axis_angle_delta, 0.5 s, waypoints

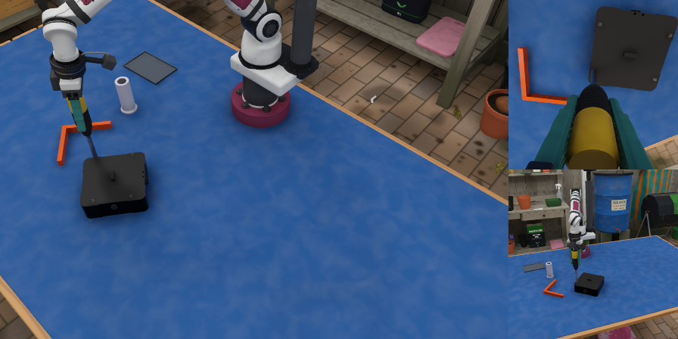R 461 -138 190, 9 -5 -99, 59 80 1, 36. Camera 776 697 961, -47 -44 -77, -68 73 0

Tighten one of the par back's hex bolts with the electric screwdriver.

position: 0.2 0.0 -0.2; rotation: 0.79 0.61 -0.02 0.7; gripper: 0.0
